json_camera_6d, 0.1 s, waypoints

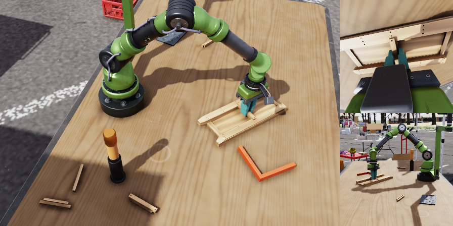R 275 -11 1169, -1 67 74, 85 -39 36, 15. Camera 888, 1 -67 -74
{"arm": {"position": [0.275, -0.011, 1.169], "rotation": [-0.528, -0.637, 0.562, 0.849, -0.386, 0.361], "gripper": 0.015}}

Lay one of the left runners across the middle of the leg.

{"arm": {"position": [0.275, -0.012, 1.169], "rotation": [-0.529, -0.633, 0.566, 0.849, -0.391, 0.357], "gripper": 0.026}}
